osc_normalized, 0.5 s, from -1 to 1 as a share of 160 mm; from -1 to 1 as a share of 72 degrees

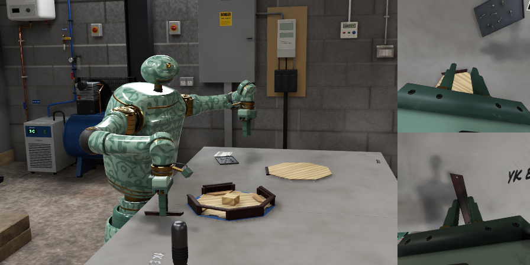R 507 -556 843, -1 0 -100, 37 -93 0, 21. L 439 299 932, 0 0 -100, 1 100 0, 33. Base. Camera 1293 -1760 1373, -47 86 -19, 88 47 -2

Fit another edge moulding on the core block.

[0.092, 0.633, 0.010, 0.003, -0.004, -0.064, 0.69, 0.000, 0.000, 0.000, 0.000, 0.000, 0.000, 0.39, 0.000, 0.000, 0.000]
